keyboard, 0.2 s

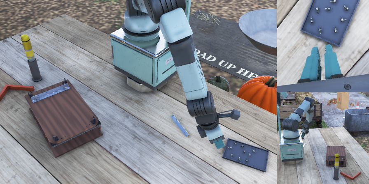R 278 825 669, 42 91 6, 14 0 -99, 13. Camera 871, -1 66 75, 100 1 0

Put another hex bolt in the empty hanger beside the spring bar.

> d16 f7 w3 l1
